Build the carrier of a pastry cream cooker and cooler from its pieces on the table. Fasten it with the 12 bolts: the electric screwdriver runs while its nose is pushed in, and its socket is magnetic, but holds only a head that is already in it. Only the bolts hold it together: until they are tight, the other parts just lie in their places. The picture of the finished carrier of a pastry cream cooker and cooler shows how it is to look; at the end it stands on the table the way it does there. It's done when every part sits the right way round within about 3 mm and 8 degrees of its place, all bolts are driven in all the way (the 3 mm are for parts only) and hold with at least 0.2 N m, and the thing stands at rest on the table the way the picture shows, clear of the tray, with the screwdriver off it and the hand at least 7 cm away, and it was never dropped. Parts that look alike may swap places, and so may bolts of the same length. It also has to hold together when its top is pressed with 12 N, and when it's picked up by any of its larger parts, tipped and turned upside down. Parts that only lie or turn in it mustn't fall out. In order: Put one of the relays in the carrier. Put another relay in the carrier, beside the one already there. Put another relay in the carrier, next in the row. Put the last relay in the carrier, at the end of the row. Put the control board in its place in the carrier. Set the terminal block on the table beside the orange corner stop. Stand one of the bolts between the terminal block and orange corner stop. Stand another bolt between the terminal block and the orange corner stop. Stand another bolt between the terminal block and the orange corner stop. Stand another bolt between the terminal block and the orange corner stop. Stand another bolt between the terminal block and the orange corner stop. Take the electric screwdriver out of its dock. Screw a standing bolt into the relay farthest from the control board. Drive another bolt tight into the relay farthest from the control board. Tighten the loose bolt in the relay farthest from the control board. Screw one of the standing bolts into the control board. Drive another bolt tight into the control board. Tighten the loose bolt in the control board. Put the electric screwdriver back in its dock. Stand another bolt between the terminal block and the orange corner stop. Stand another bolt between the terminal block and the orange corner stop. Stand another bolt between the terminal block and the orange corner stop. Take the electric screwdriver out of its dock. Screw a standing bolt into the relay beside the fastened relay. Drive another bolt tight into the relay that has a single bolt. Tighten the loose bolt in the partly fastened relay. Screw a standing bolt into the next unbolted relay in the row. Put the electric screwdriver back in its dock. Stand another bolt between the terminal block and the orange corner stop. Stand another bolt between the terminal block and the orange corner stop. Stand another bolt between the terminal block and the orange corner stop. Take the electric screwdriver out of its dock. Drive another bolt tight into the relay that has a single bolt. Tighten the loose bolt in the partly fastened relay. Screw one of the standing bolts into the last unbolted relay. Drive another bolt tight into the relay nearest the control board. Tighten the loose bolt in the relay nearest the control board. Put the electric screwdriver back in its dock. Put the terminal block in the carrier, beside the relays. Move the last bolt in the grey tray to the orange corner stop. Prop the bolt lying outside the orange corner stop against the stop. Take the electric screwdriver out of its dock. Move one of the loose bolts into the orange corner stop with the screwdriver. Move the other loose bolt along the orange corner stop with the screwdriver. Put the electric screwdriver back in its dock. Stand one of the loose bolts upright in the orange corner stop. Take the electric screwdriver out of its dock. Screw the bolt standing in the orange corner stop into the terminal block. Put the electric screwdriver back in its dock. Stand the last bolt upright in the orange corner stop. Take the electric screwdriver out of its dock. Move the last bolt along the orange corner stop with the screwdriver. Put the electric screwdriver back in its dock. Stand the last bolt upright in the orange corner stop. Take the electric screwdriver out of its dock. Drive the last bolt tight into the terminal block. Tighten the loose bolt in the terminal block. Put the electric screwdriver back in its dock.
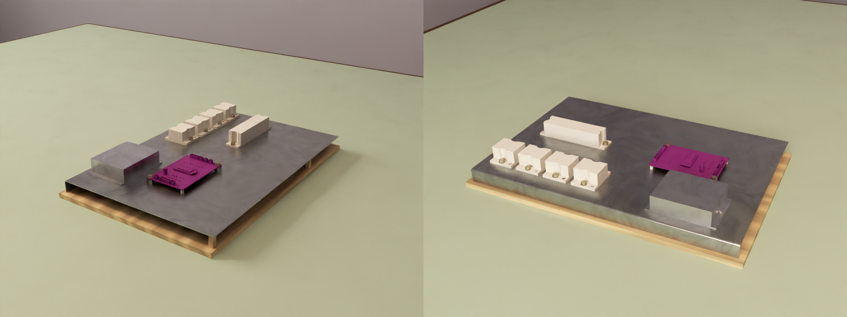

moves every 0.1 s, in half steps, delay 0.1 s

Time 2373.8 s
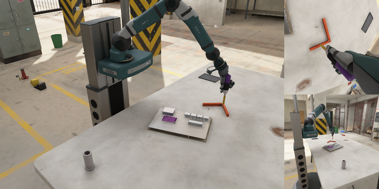C527 R630652561561550439518566573000t575590579i522555587m505546574e539537578

R523510564501488502500
R513516542
R506514523502496499500
hold
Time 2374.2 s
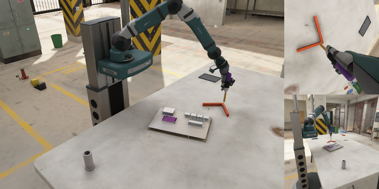C527 R634654570564551442514566574000t575590579i522555587m505546574e541540581

R498500505
hold
R499498503501500502500
hold
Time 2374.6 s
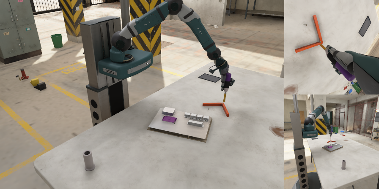C527 R634655571565551443513566574000t575590579i522555587m505546574e541540582

hold
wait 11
R499502498
R500506494501502502500
R501508491
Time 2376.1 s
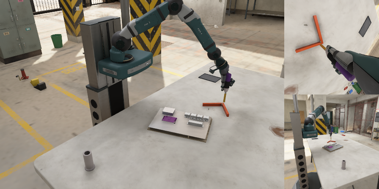C527 R634656570564551442513566574000t575590579i522555587m505546574e542541581

R501512491
R500512494500502500500
R501510497
R501508502
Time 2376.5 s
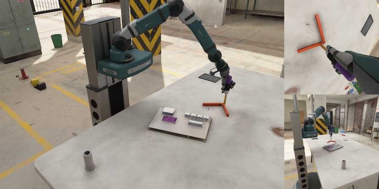C527 R634658568563551442514566573000t575590579i522555587m505546574e542543581

R501506502
hold
R499502503
R499504503
hold
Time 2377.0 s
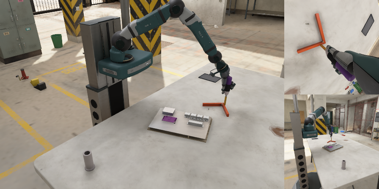C527 R635659568563551442514566574000t575590579i522555587m505545574e543544581

Ri500497495
hold
hold
hold
